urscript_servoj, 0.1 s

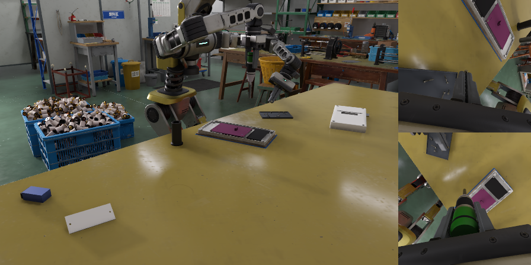R joints 109 32 -86 99 -72 101 10, 414 -104 273, 1 0 -100, 87 -50 1, 37. L joints 87 33 -102 82 -51 62 -21, 463 47 92, -22 -60 -77, -76 -39 52, 2. Torso joints 343. Base. Camera 955 -1370 490, -50 79 -36, 85 53 0
servoj([1.9021, 0.5516, -1.5088, 1.7334, -1.2527, 1.7579, 0.1720]) # right
rq_move(169) # right
servoj([1.5206, 0.5781, -1.7724, 1.4235, -0.8885, 1.0789, -0.3739]) # left
rq_move(251) # left
set_torso([0.343])
set_base([0.000, 0.000, 0.0000])

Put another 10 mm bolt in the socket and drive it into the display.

servoj([1.9037, 0.5521, -1.5079, 1.7320, -1.2519, 1.7601, 0.1709]) # right
rq_move(192) # right
servoj([1.3967, 0.6200, -1.6647, 1.4950, -0.8382, 0.9900, -0.5941]) # left
rq_move(255) # left
set_base([0.000, 0.000, 0.0001])
